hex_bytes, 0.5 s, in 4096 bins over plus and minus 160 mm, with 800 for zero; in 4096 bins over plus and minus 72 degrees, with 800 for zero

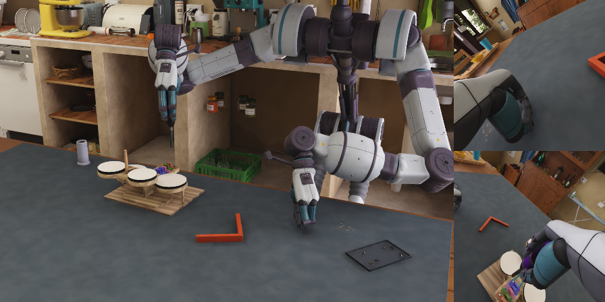R -177 508 1618, 2 100 2, -10 2 -99, 25, tips 23 35 153, 33 80 155, 9 81 154. L 221 777 1372, -2 100 -4, -21 3 98, 0, tips 24 -50 133, 28 -66 135, 9 -55 84. Base. Camera 1547, 0 37 93, 100 0 0

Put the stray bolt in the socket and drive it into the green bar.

800800800800800800EAE8008008008008008008008008008757F975A8217838BEFFF800800800800800800800800800800800800
